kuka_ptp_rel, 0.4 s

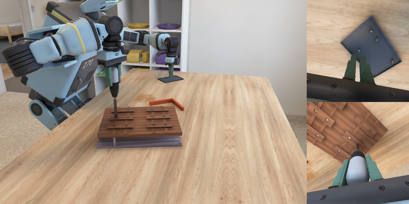R joints 133 77 -81 125 -76 105 -110, 387 -360 980, 0 0 -100, -34 -94 1, 36. L joints 88 66 -60 110 -103 94 -147, 469 368 804, -1 0 -100, 12 99 0, 10. Torso joints 345. Base. Camera 779 -1251 1286, -24 89 -38, 97 25 -1

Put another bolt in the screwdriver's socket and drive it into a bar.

R: PTP_REL {A1 -0.26, A2 0.10, A3 -0.09, A4 0.16, A5 -0.24, A6 -0.26, A7 -0.01}
R: GRIP(0.6)
L: PTP_REL {A1 -0.27, A2 0.12, A3 -0.08, A4 0.17, A5 -0.13, A6 -0.29, A7 -0.18}
